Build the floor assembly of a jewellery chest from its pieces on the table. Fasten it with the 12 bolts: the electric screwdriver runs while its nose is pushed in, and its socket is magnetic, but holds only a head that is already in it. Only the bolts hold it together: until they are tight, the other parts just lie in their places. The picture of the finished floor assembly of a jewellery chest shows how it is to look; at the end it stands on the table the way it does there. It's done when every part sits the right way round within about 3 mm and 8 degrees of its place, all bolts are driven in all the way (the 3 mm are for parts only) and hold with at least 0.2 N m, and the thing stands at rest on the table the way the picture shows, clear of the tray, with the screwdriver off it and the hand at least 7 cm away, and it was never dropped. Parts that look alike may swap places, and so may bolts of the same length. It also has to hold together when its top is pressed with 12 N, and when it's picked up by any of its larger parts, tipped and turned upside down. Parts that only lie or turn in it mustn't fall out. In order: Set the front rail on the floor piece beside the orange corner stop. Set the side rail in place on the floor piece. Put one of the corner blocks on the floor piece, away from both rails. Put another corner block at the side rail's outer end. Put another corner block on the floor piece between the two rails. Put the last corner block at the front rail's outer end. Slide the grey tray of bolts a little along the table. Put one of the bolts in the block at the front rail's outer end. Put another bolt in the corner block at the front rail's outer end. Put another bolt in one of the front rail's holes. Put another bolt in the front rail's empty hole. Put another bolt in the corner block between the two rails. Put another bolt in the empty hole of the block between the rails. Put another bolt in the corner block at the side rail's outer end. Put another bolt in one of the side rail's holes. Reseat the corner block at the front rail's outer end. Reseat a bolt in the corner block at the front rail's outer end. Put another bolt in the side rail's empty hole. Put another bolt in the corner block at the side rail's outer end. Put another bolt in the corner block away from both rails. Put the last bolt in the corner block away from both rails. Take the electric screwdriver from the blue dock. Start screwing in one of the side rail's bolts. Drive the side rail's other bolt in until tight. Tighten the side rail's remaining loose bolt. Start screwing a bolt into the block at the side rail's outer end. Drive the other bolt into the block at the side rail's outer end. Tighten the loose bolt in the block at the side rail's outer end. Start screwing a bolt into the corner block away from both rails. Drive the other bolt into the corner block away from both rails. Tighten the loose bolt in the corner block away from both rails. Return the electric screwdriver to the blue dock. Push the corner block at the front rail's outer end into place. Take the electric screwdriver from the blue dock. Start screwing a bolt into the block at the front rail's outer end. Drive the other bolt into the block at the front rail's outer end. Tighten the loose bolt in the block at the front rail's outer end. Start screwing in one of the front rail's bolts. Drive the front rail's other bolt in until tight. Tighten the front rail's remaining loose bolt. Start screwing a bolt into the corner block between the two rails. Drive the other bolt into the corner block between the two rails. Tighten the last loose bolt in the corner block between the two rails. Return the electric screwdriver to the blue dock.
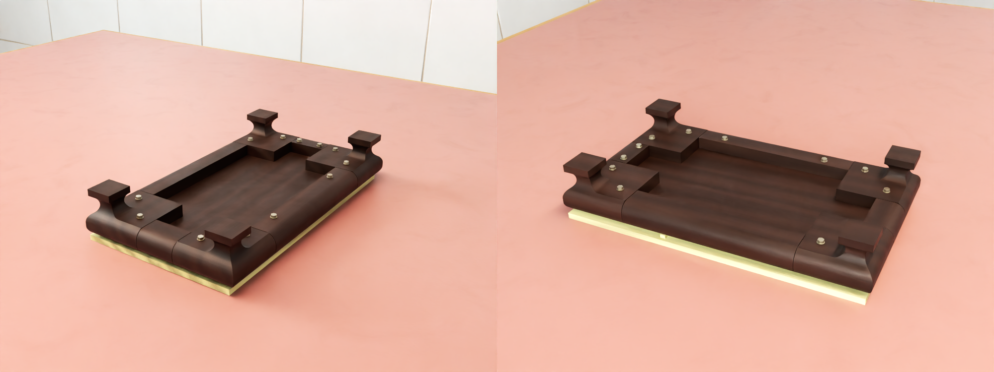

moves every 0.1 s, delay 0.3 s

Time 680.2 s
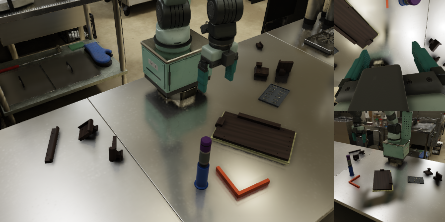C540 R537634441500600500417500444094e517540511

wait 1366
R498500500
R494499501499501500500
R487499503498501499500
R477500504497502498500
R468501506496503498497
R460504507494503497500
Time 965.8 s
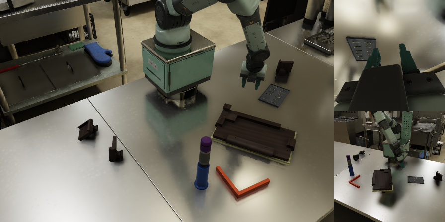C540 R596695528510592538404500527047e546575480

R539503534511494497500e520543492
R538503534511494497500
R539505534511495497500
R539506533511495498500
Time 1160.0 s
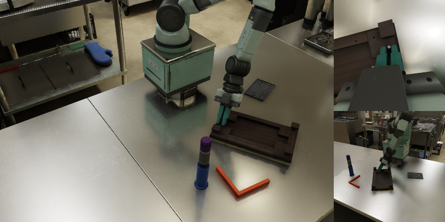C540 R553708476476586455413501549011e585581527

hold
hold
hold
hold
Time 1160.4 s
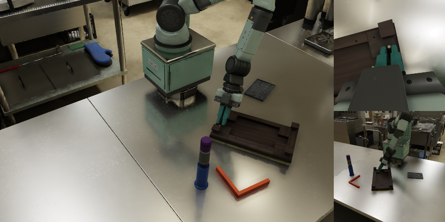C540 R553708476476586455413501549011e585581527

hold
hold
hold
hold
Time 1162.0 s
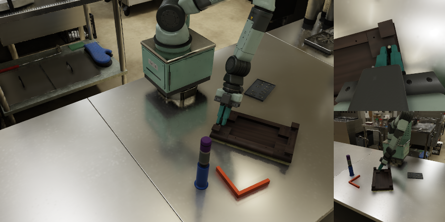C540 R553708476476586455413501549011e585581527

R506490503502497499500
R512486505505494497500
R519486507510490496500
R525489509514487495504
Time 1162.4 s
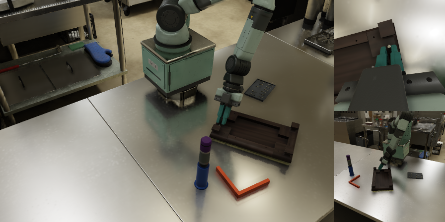C540 R554706477477587456412501547011e584579528

R530492512517484494500
R532495514518482494500
R533497516519481495500
R534498517520481496500
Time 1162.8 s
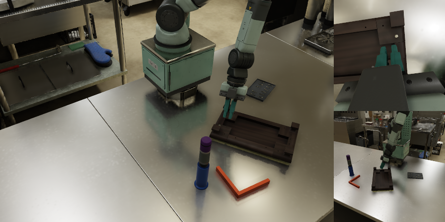C540 R565701481491595471404500530012e573566521

R533499519520482498500
R532500520520482500500
R531501522520481501500
R531502524520481502500
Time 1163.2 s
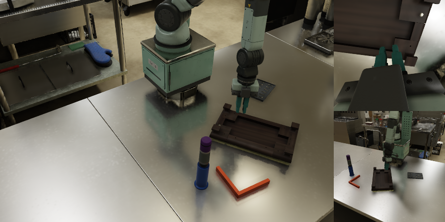C540 R579699489500600498400500502015e565563511

R530502526520482503500
R529503528520482505504
R527504529518482506500
R527505532518481508500
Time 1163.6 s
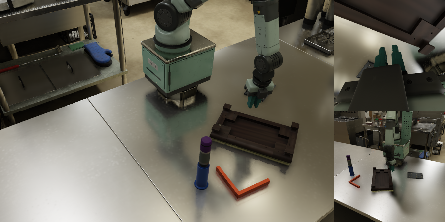C540 R592700500492596526404499473015e568570505

R525506533518481509497
R524507533517482510500
R522508534516483511500
R520510534514483512500
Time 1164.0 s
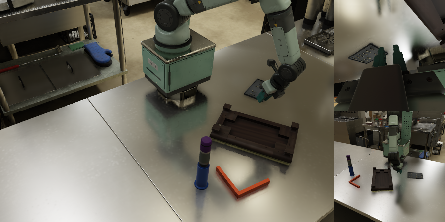C540 R602702511474586544414499450019e578586505

R517512531512484511500
R513513524510488509500
R508510517507492506500
R504508510503496503500
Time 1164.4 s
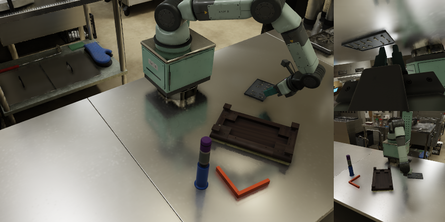C540 R612706527445566551432499427016e589609512

R502504504501498501500
hold
hold
R500500500
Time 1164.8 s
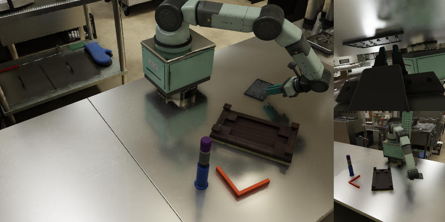C540 R615709532437559550438500422016e592620516

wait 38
R500501501500500500503
R498503502
R497504503500499500494
R495506504
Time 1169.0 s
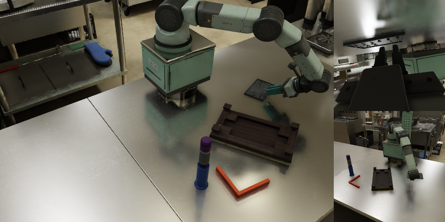C540 R615709533437559550438500421016e592620516

R493508505500499500500
R493507505
R495505504
R496505503
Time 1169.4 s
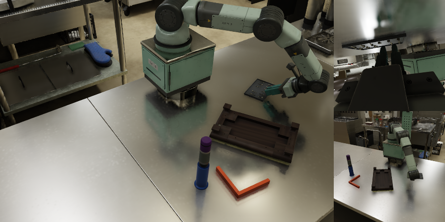C540 R612712534436559549439500421012e592621516

R497504503
R498503502
R499502501
hold
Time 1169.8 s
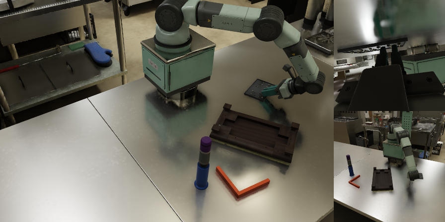C540 R611714536436559549439500420012e592620516

hold
R500500500500500500488
hold
hold
hold
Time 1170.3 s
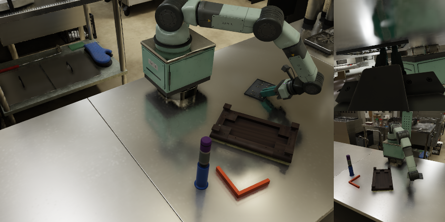C540 R610715536436559549439500420012e593621516

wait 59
R500497499
R500494498
R498488493498503498500
R496484486495506495500
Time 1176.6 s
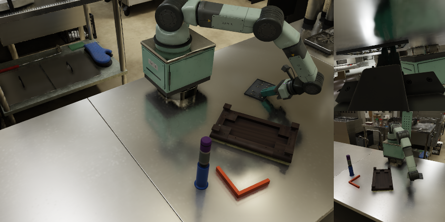C540 R610714536436559549439500420006e592620516

R493481475491511491500
R489482468489514489500
R486484462486517488500
R483488459484518488500
